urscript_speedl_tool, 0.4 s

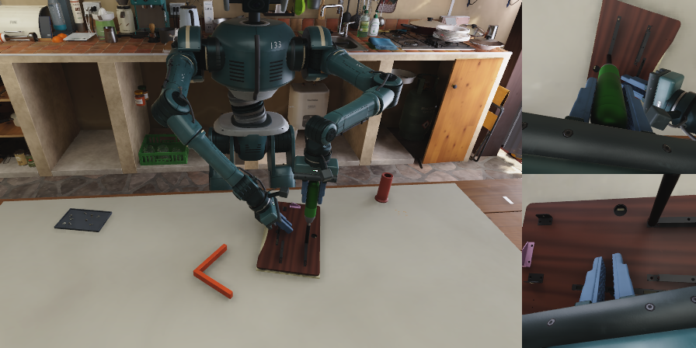R 102 753 836, 64 76 6, 9 0 -100, 12. L 155 591 777, 0 100 0, -99 0 11, 33. Base. Camera 1543, 1 55 83, 100 -2 0

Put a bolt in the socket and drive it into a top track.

speedl(in_tool([0.000, 0.000, 0.000, 0.00, 0.00, 0.00]), a=5) # right
rq_move(228) # right
speedl(in_tool([-0.004, 0.004, 0.002, 0.00, 0.00, 0.00]), a=5) # left
rq_move(255) # left
set_base([0.000, 0.000, 0.000])
